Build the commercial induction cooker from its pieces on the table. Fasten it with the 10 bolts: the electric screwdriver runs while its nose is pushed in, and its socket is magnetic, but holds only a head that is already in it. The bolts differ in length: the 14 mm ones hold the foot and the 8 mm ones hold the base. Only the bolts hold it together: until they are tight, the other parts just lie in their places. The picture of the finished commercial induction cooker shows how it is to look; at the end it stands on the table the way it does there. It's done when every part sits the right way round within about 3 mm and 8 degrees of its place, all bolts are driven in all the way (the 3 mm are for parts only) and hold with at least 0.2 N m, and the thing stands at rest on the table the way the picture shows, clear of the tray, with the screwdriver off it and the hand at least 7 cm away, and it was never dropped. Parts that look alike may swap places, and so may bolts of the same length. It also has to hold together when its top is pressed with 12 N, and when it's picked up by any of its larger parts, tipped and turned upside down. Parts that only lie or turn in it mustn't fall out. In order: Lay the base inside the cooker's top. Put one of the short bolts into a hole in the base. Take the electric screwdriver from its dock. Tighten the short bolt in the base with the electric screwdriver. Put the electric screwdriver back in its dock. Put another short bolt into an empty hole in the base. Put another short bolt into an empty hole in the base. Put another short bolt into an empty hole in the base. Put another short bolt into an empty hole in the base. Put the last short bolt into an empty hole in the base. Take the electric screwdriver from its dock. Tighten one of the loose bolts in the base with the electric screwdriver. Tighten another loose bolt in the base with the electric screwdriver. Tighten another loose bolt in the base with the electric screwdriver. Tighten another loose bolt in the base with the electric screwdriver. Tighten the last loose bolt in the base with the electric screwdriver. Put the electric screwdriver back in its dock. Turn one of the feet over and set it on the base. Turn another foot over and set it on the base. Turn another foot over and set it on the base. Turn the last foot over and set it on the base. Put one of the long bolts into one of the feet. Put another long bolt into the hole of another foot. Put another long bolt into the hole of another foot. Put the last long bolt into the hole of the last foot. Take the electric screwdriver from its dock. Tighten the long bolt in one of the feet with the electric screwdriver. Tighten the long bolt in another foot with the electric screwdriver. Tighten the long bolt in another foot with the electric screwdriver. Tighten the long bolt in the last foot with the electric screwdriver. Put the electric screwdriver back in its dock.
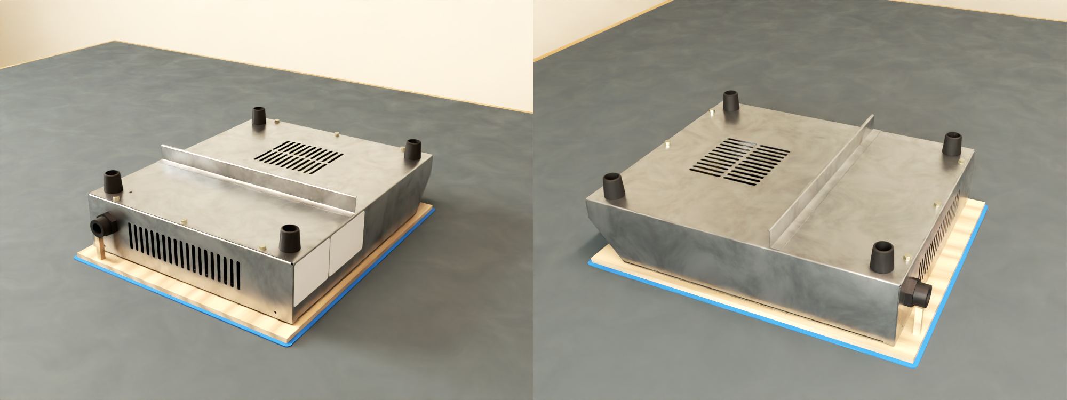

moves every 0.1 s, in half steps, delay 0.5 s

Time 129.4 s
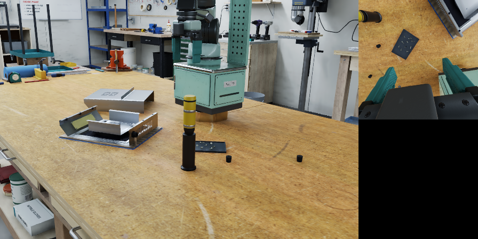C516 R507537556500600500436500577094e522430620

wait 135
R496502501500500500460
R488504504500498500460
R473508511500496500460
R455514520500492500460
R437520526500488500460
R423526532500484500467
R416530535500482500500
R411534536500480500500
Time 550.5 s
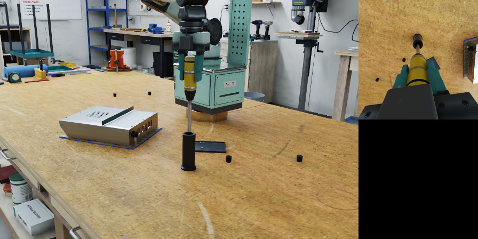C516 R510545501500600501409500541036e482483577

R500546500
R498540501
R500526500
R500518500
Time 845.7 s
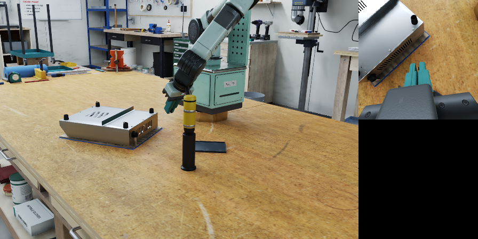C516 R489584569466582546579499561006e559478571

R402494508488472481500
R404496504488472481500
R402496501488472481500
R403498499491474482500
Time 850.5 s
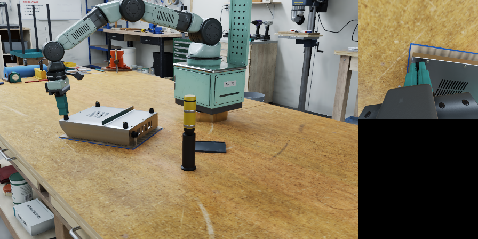C516 R394590569509600500500500600006e453493603

hold
R500500500500500500514
R500500500500500500505
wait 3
R500496500
R500492500500500500509
R500488500
R500486500
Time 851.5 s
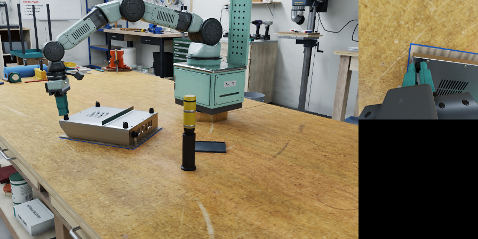C516 R394590569509600500500500600011e453493603

R500488500
hold
hold
hold
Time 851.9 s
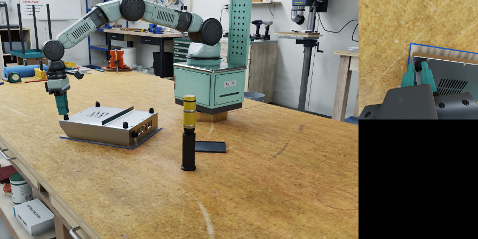C516 R394588569509600500500500600020e453493603

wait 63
R502496499500500500491
R509490498500498500500
R523484497501490504500
R543482494499480508500
R558482490499470511500
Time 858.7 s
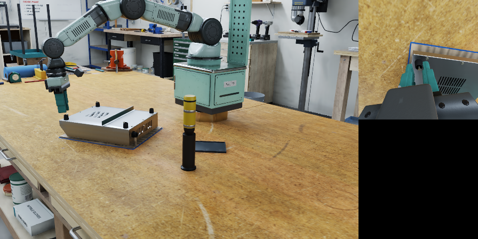C516 R394587569509600500500500600020e453491603

R570482486498462517500
R575484482496458518500
R578488482495454519500
R579492484494454518500
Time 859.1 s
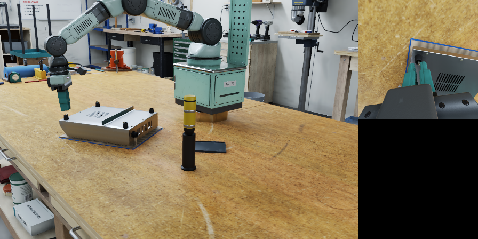C516 R399584568506600500493500600011e457484602

R582496484492454516500
R580498486490454516500
R582500484488452517500
R582500484487452515500
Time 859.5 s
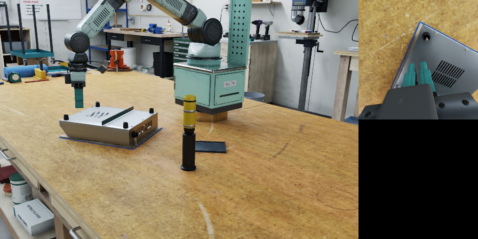C516 R414581565494600498465500594011e467468601

R583500483485452514500
R580500486484452512500
R579504487485454510500
R579506487483454508500
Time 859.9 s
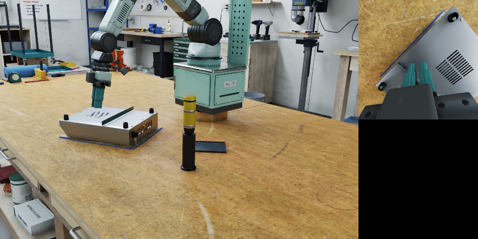C516 R428580562485598488439500579011e474460602

R577506485481454508500
R579506484479452506500
R582508484481452505500
R583510486481452502500
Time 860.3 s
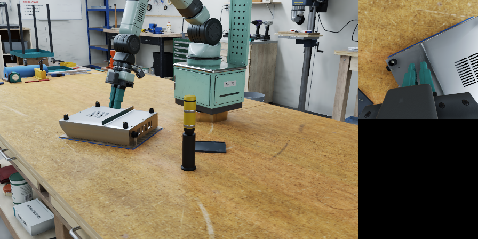C516 R445580559482594472416500554011e479453605

R584512488480452500500
R584512488479452499500
R580514486480454498500
R579516484479454496500
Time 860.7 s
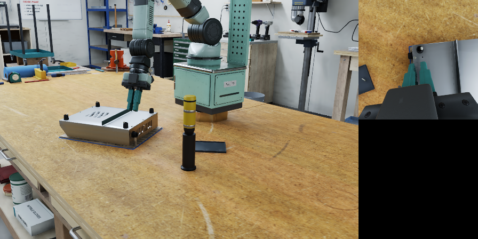C516 R462582556489588455403500523011e476453609

R577520485479454493500
R577522485481452492500
R577526485483454491500e455568497
R576532487483456491500
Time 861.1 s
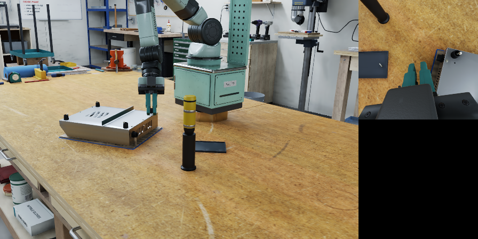C516 R479584553507581442401500488011e470457610

R571540487485460491500
R560546489488466491500
R548548490492476493500
R532544493496486495500
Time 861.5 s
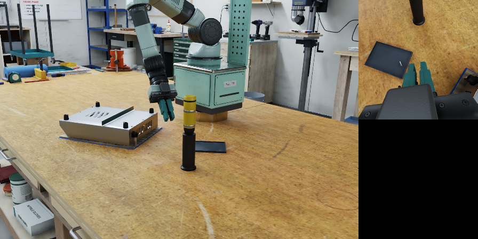C516 R495588549531571437410500456011e461468610

R518534496
R507522499500498500500
R500510500
hold
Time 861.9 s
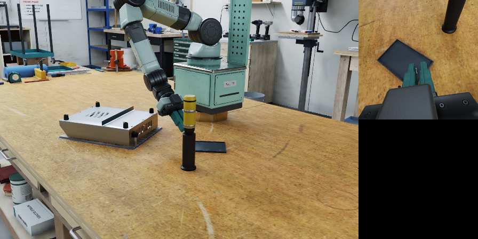C516 R510598547553562442426500433011e452489607

hold
R500500500
hold
hold
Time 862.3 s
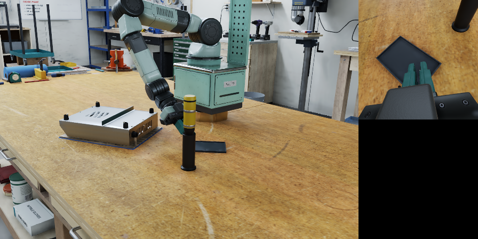C516 R513603546555562443428500430011e452494604

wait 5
R500504500
R501512502
R501518502
R501518502
R501516502
R500512500
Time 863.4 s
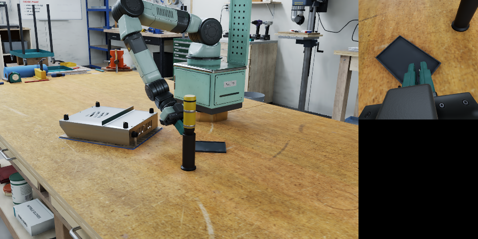C516 R513603546555562443428500431011e451495604

R500508500
hold
hold
hold
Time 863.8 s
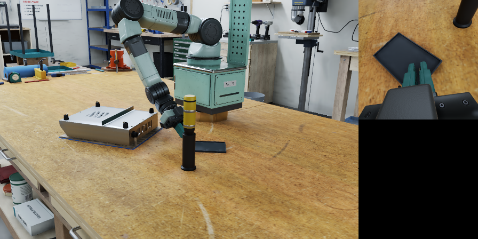C516 R513606546555562443428500430011e451498603

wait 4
R500500500499500498489
hold
R500500500500500500500
hold
hold
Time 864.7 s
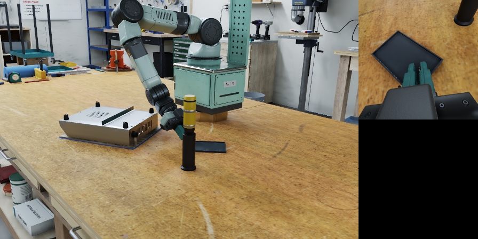C516 R513608546555562443428500431011e451499603

hold
hold
hold
hold
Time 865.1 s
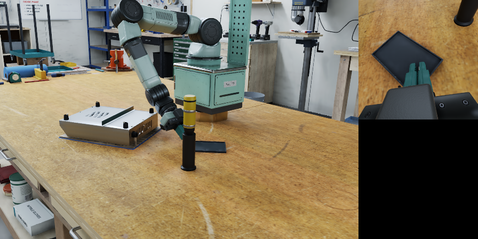C516 R513608546555561443428500430006e451500603

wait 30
R500494500
R498482501
R497464505501500502500
R494450515508500507500
R486446537518498516500
R476448554528498526500
R471458563533500533500
R470468569535498536500
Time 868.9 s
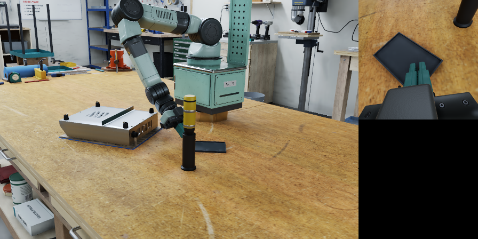C516 R513605547555561443428500431006e451498604

R470478569537498534500
R466480570538498536500
R461484571535496536500
R451484574535496536500
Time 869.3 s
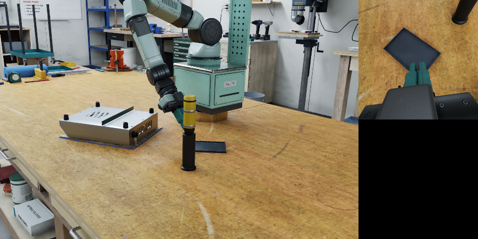C516 R509594555545576453428500430006e457479605

R445488573533496533500
R437490569532494531500
R431492564527494527500
R431492554519494521500
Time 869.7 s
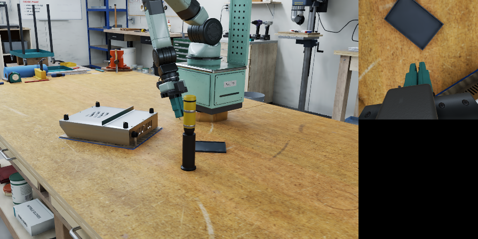C516 R502589569524594475429500429006e475458603

R436494542513494513500
R446496532509494508500
R464498518504496505500
R479500509
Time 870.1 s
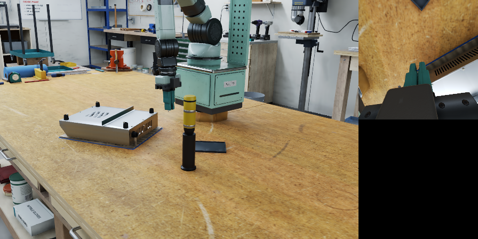C516 R491587584503600498432500427006e488449602

R491500505
hold
hold
hold
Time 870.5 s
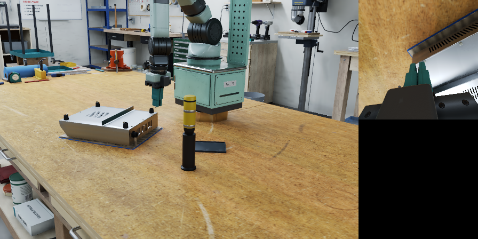C516 R479586592494600506435501424006e488447604

hold
hold
hold
hold
hold
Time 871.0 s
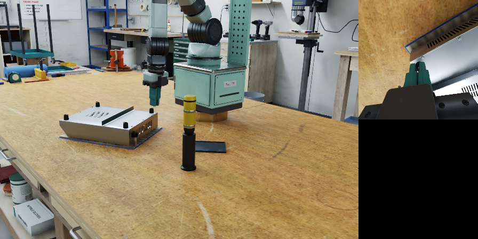C516 R477586593493600506435500424006e487447605

R497500500
R494500502
R494502505
R492502506
R492504506
R494504505
R498508504
R500510503
R498510501
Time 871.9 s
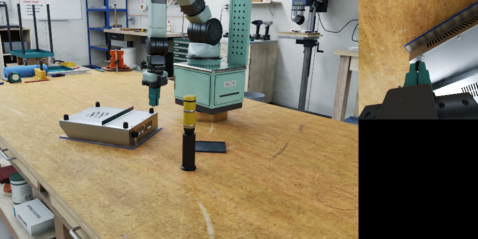C516 R476586593493600506435500424006e486447605

R500510500
R500508500
R500504500
R500502500
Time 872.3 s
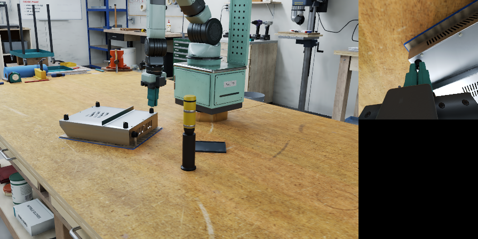C516 R475587594494600506435500424006e486448605

R500502500
hold
hold
hold
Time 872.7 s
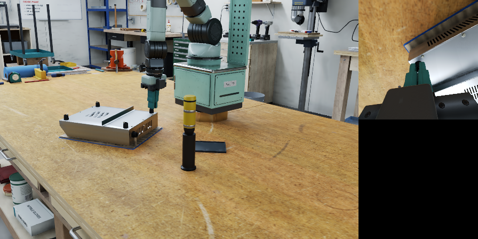C516 R475589595494600506435500424006e487450601

hold
hold
hold
R500500500500500500514
R500500500500500500504
